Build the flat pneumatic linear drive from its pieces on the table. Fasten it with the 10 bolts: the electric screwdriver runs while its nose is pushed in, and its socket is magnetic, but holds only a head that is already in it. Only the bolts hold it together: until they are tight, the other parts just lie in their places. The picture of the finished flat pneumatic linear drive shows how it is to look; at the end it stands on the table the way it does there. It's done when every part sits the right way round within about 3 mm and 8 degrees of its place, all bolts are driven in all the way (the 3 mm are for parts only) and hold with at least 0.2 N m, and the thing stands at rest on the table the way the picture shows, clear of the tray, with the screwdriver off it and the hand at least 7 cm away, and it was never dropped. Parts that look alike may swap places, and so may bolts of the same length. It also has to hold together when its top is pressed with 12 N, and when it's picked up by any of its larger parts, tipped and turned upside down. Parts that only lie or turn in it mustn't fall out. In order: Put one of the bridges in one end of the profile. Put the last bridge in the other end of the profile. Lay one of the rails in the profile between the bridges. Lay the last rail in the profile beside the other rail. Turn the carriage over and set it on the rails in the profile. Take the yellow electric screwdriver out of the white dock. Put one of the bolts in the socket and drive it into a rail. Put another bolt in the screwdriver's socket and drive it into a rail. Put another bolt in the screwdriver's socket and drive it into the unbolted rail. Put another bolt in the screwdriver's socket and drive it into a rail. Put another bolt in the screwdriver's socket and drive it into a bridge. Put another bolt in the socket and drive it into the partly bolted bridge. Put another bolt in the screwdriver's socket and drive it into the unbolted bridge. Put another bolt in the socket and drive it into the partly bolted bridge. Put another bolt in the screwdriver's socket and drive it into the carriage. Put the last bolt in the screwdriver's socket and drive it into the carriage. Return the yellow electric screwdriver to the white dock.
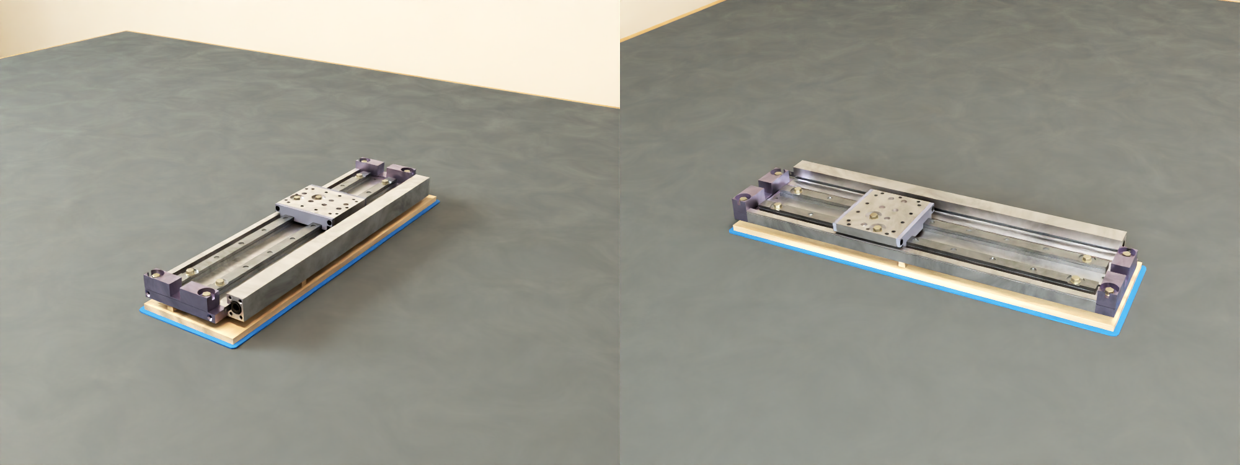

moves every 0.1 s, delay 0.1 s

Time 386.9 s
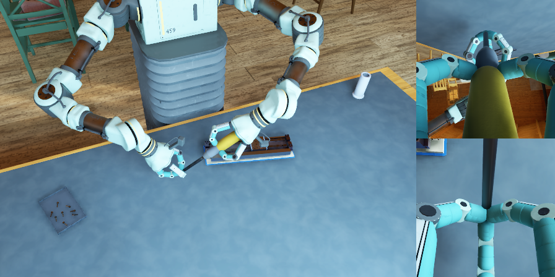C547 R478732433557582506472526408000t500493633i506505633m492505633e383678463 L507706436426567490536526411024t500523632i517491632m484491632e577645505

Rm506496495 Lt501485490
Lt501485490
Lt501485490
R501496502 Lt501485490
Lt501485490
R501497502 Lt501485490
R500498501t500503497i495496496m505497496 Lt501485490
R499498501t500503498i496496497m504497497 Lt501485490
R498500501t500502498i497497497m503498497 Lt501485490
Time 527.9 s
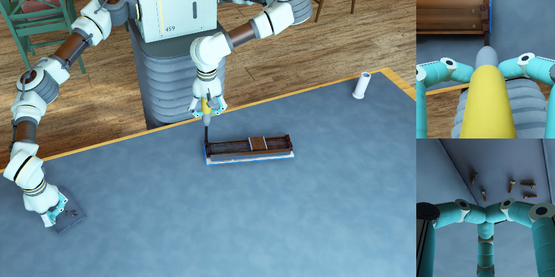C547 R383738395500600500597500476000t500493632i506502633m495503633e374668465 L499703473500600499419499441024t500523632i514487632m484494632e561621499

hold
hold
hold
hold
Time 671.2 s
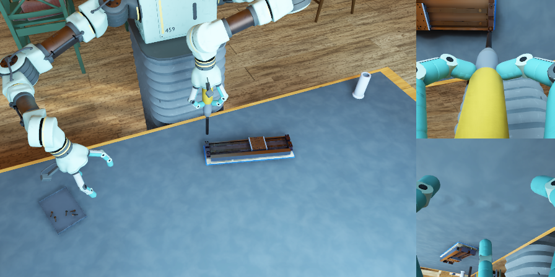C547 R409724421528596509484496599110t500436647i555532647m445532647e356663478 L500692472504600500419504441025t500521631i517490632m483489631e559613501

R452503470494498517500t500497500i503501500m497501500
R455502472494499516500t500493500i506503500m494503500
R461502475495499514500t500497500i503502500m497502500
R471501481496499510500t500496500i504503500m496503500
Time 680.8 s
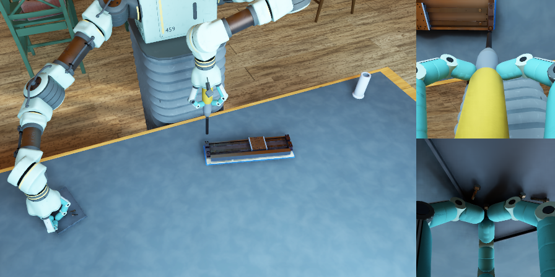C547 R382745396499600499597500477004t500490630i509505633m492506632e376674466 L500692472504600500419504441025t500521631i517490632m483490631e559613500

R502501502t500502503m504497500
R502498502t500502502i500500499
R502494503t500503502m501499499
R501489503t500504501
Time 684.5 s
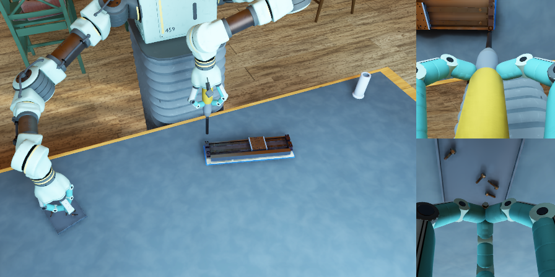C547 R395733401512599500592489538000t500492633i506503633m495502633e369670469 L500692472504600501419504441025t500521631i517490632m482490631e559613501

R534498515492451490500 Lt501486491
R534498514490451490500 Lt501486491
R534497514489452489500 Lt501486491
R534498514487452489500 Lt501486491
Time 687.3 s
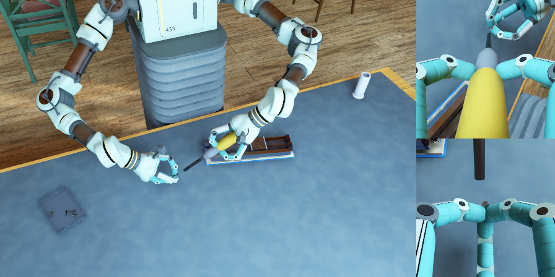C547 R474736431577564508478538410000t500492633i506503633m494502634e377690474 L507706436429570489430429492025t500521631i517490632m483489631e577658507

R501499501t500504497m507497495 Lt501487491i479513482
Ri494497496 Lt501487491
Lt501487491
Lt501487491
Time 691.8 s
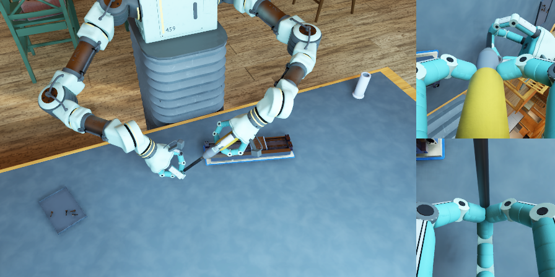C547 R478733433558581506466531411000t500492633i506503633m494502633e384683466 L507706436430571493463456418025t500521631i517490632m483489631e576655506

Rt500504497i494497495m507497495 L500499502527476503500t501487491i480512482
R502498502i494497496 L500499502526476503500t501487491
L499498502526477502500t501487491i479512482
R502497501 L499498502525477502500t501487491
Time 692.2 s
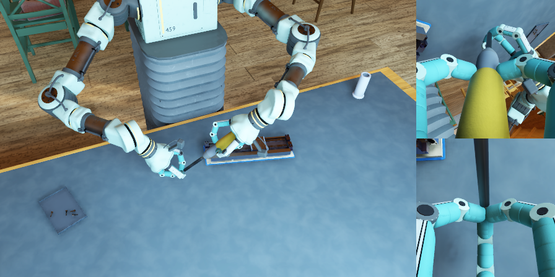C547 R479733433558581506466531411000t500492633i506504633m494503634e384683466 L507706436430571496492486401025t500521631i517490632m483489631e575654505

L499498502525478502500t501487491
R501496501 L499499502523479502500t501487491
R502496502 L499499502521481502500t501487491
L499499502517485502500t501487491
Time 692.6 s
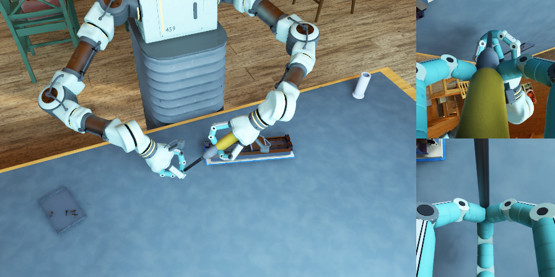C547 R479733433558581507466531411000t500492633i506504633m494503634e384683466 L507706436429570498520517403025t500521631i517490632m482490631e574653504

R503496502 L499499502512489502500t501487491i479513481
L499499503507494501500t501487491
Lt501487491i479513482
R502497501 Lt501486491
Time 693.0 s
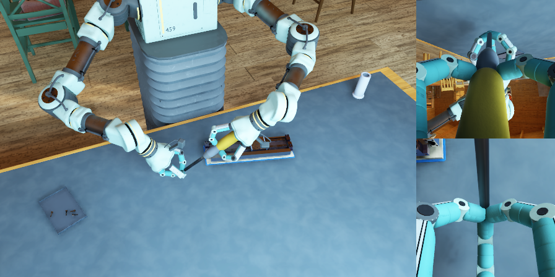C547 R479732433558581506466531411000t500492633i506504633m494503634e384683466 L507706436428569498532531410025t500521631i517490632m483490631e574653504

Lt501486491
Lt501486491i480512482
Lt501486491
Lt501486491
Lt501486491
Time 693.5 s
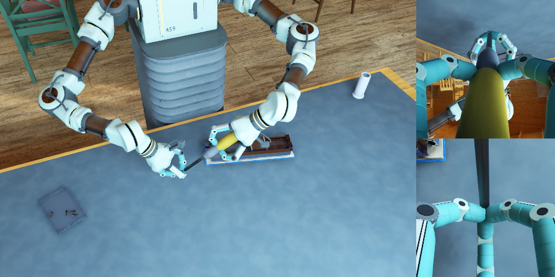C547 R479732433558581507466531411000t500492633i506504633m494503634e384683466 L507706436428569498532531411025t500521631i517490632m482490631e574653504

Lt501486491
R501497501 Lt501486491
R501498501t500503498i495497496m507497496 Lt501486491
R500498501t500502498i496497497m506497496 Lt501486491
R498500501m505497497 Lt501486491
R496502500t500502499i497498498m505498497 Lt501486491
R493505500t500502499 L499499502t501486491
R490507500i497499498m504498498 Lt501486491
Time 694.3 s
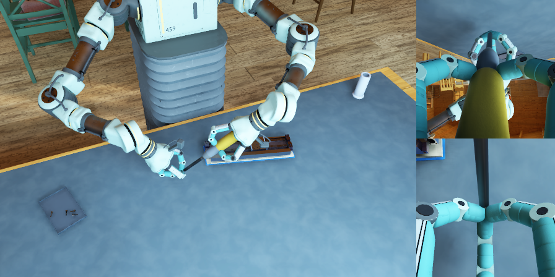C547 R478733433558581506466531411000t500491633i506503633m494503634e384683466 L507706436428569498532531410025t500521631i517490632m482490631e574653504

R489509501 Lt501486491
R489509501 L501497502500500500500t501486491
R493507501t500501499i498499498 Lt501486491
Lt501486491
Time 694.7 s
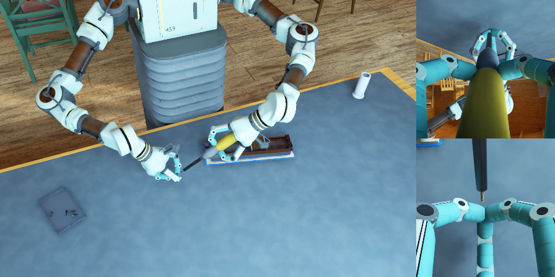C547 R474737433558581506466531411000t500491633i506503633m494503634e381684468 L506706436428569498532531410025t500521631i517490632m482490631e573653504

Lt501486491
Rm504499498 Lt501486491
Lt501486491
Lt501486491
Lt501486491
Lt501486491
Lt501486491
Lt501486491
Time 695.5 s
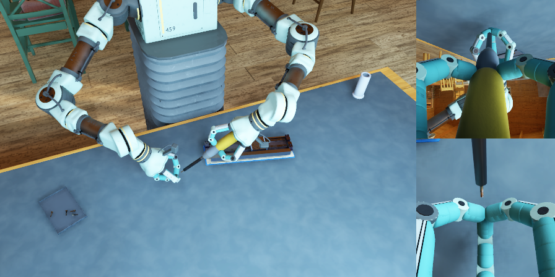C547 R474737433558581506466531411000t500491633i507503633m494503634e381684468 L507706436428569498532531410025t500521631i517490632m482490631e573653504

Lt501486491
Lt501486491
Lt501486491
Lt501486491
Lt501486491
Lt501486491
Lt501486491
Lt501486491
Lt501486491
Lt501486491
Lt501486491
Lt501486491
Lt501486491
Lt501486491
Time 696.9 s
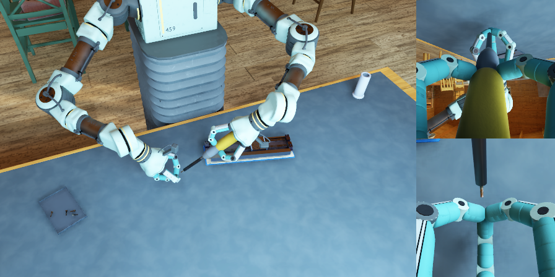C547 R474737433558581506466531411000t500491633i507503633m494503634e381684468 L507706436428569498532531410025t500521631i517490632m482490631e573653504

Lt501486491
Lt501486491
Lt501486491
Lt501486491
R499498501t500503498i495498497m506497496 L501497502t501486491
R495494499t500509494i488494490m513493489 L504494503499500500500t501486491
R488490497502503501500t500514489i481490482m519489481 L507490504498501498500t501486491
R481486495505509502500t500516487i479489479m522488477 L510485507494504496500t501486491i480513483
R475485493511517504500t500513490i482491483m519489482 L508483510490508492500t501486491
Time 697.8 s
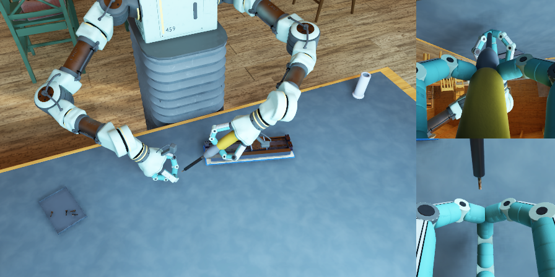C547 R472736432558581506465532412000t500493632i506502632m495502633e380683468 L508705437428570498532530410025t500521631i517490632m482490631e575652504

R471488491517527506500t500514489i481490481m521489480 L503484514484512488500t501486491
R469493490522535507500i481490482m520489481 L497486517481516484500t501486491
R468497490525540508500t500509493i487494488m514493487e492498504 L493489518479518482500t501486491
R469499490525543509500t500501498i497500496m503499496 L491489518480520481500t501486491
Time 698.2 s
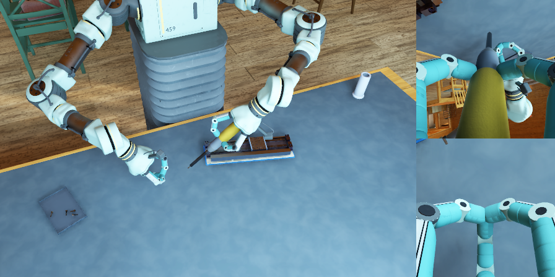C547 R462732428555584505440544433000t500493632i505502632m495502633e374679469 L509700441438578494522510403025t500521631i517490632m483489631e579644507

R469499490525545509500t500496501i504503500m496503500 L490489518481521480500t501486491
R469500490525546509500t500495501i505504501m496503500 L491489518482522480500t501486491
R469500491524546509500m497502500 L491490519484522479500t501486491
R469500491523546509500m497502500 L492491519485522479500t501486491
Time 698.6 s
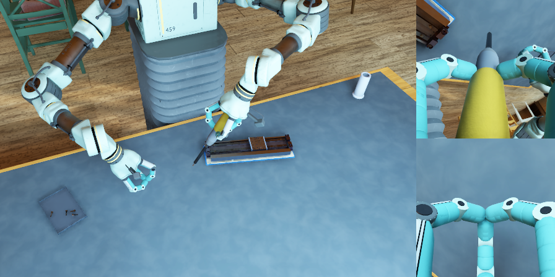C547 R450733424548587504413548491003t500490632i508505632m492505632e371678471 L506697446456589487495483402025t500521631i517490632m483489631e578633507

R470500492522547509500t500499500m498501500 L491491519487523478500t501486491
R469500492521547509500t500498500i501501500m498501500 L491491519488524478500t501486491
R469500491520548509500 L491491519490524477500t501486491
R468499491519548509500i502501500m499501500 L491491519491524477500t501486491
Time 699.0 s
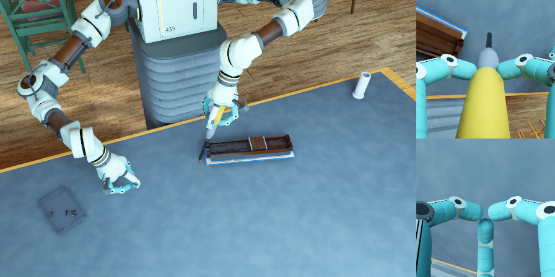C547 R438733421541591504422533554009t500487633i511506633m489506632e368676472 L504695453477595480461472412025t500521631i517490632m483489631e572620505

R469499490518549509500t500499500 L491492518493524477500t501486491
R470499490517549508500t500499500m499501500 L492495517495522478500t501486491
R470499489515549508500t500499500 L494500514497519481500t501486491
R470499490515549508500t500498500i502501500m498501500 L495505512498514485500t501486491
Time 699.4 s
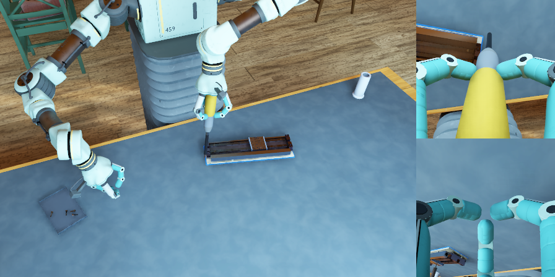C547 R426734417533594503468508594012t500486633i512507633m488507632e367675473 L501693459498597474430480431025t500521631i517490632m483489631e560608503

R470499490514550508500e502502499 L497508508499509491500t501486491
R470499491513550508500t500498500m498501500 L498508505499504495500t501486491
R470499491512551508500 Lt501486491i479513482
R470498491511551508500t500499500i501501500 Lt501486491
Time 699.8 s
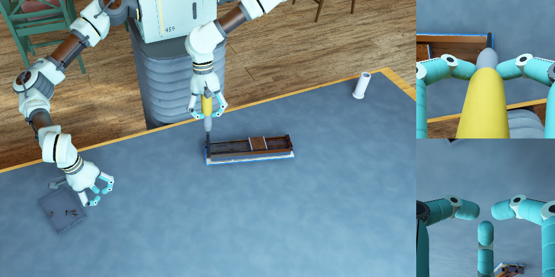C547 R415734412526597502530490595016t500484633i514508633m486508632e366675473 L500696461508596472419490442025t500521631i517490632m482489631e552605501

R470499492510551508500m499500500 Lt501486491
R470499492509551507500t500498500i502501500m498501500 Lt501486491i480512483
R470499492508551507500 Lt501486491
R469499492507551507500 Lt501486491i480513482
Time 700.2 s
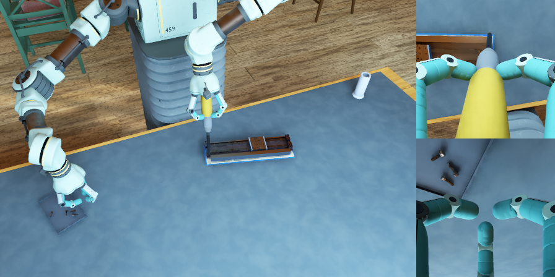C547 R403735409518598501582485556019t500482633i515509633m485509632e365674474 L500697461509596472419491442025t500521631i517490632m482490631e551605501

R469499491506552507500 Lt501486491
R469499490504552507500t500499500i502501500m499501500 Lt501486491
R470499490503552507500 Lt501486491
R470499490503551507500t500498500m498501500e507497493 Lt501486491
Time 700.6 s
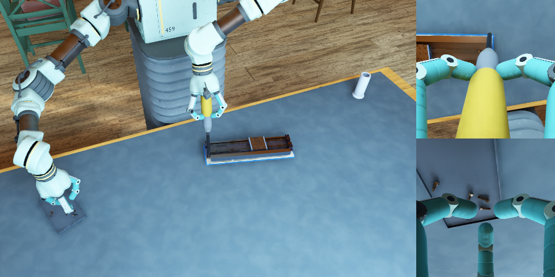C547 R391735405510599500599490493022t500481633i516510633m484510632e366674473 L499697461509596472419491442025t500521631i517490632m482490631e551605501

R472498491502548506500 Lt501486491
R475498493501541506500m499500500e506493492 Lt501486491
R482499496501531504500 Lt501486491
R489499498500520503500e505493494 Lt501486491
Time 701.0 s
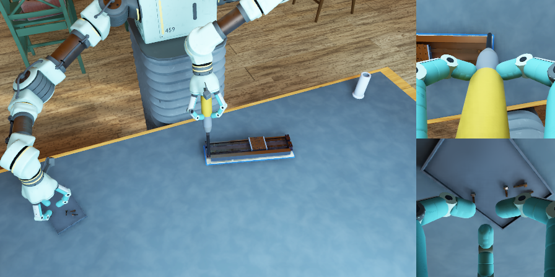C547 R381735401503600500578498437025t500479633i518510633m482510633e367673471 L500697461509596472419491442025t500521631i517490632m482490631e551605501

R495500500500510501500 L501499502t501486491
Lt501486491
R500498501 Lt501486491
Lt501486491
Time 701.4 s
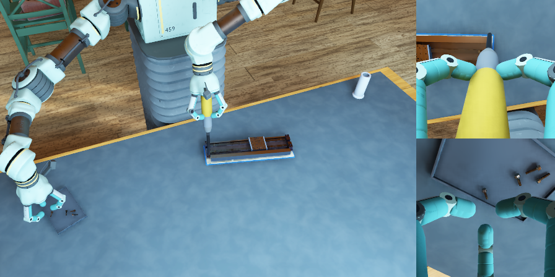C547 R377736400500600500565500424025t500479633i518510633m482510633e368671470 L500697461509596472419491442025t500521631i517490632m482490631e551605501

Lt501486491
Lt501486491
Lt501486491
Lt501486491
Lt501486491
Lt501486491
Lt501486491
Lt501486491
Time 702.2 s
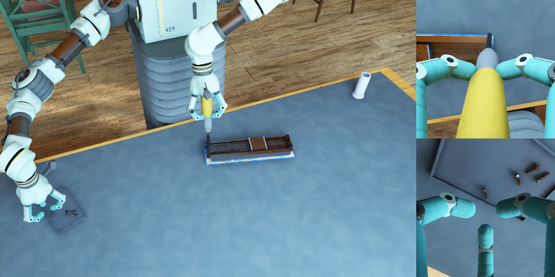C547 R377736400500600500565500424025t500479633i518510633m482510633e368671470 L500697461509596472419491442025t500521631i517490632m482490631e551605501

Lt501486491
Lt501486491
Lt501486491
Lt501486491i480513483
Lt501486491
Lt501486491
Lt501486491i480513482
Lt501486491
Lt501486491
Lt501486491i480513483
Lt501486491
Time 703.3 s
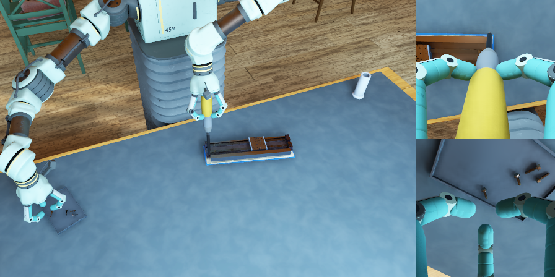C547 R377736400500600500565500424025t500479633i518510633m482510633e368671470 L500697461509596472419491442025t500521631i517490632m482490631e551605501

Lt501486491
Lt501486491
Lt501486491
Lt501486491
Lt501486491
Lt501486491
Lt501486491
Lt501486491m516508488
Lt501486491
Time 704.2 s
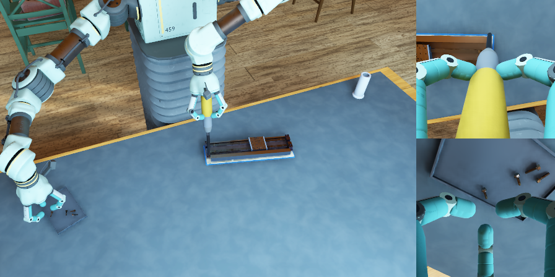C547 R377736400500600500565500424025t500479633i518510633m482510633e368671470 L500697461509596472419491442025t500521631i517490632m482490631e551605501

Lt501486491
Lt501486491
Lt501486491
L500498504t501486491
L499498509t501486491
L499500516t501486491
